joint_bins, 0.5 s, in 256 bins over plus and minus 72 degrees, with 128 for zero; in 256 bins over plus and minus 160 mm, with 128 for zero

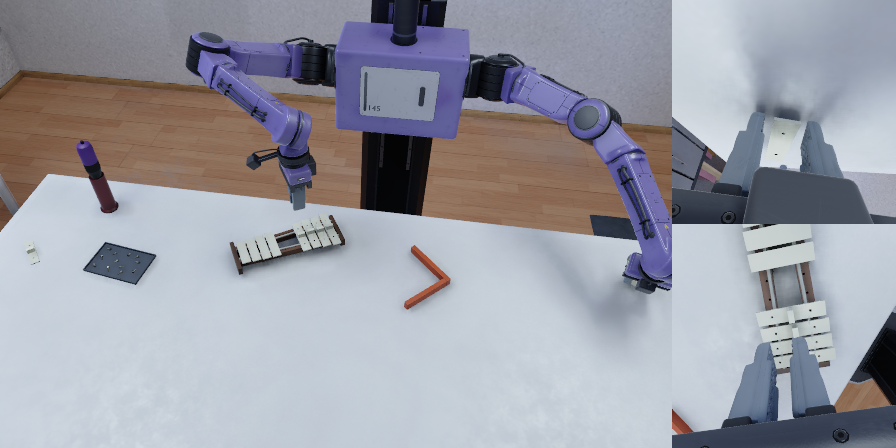R joints 124 50 64 109 79 102 82, 471 -200 161, 0 0 -100, -87 -50 0, 16. L joints 106 46 25 43 -22 -111 1, 470 607 23, -47 15 -87, -31 -95 0, 34. Torso joints 630. Base. Camera 1371 49 1040, -69 -12 -72, -16 99 -1

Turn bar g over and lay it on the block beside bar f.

128 128 128 128 128 128 128 44 128 128 128 128 128 128 128 81 128 128 128 128
